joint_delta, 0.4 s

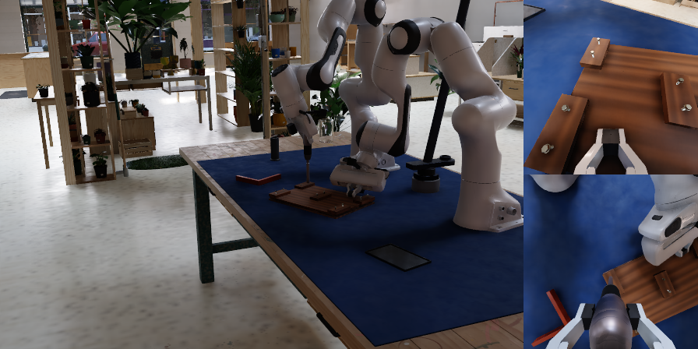R joints 19 -6 5 145 10 62 -163, 393 -187 197, -37 0 -93, 0 100 0, 34. L joints 66 31 5 132 -65 62 -17, 314 14 30, 65 49 -58, 60 -80 0, 0. Camera 1180 1678 610, -30 -92 -26, -95 32 -3

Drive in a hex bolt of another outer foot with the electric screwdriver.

R500508499500503494495466 L499505499500498496502501
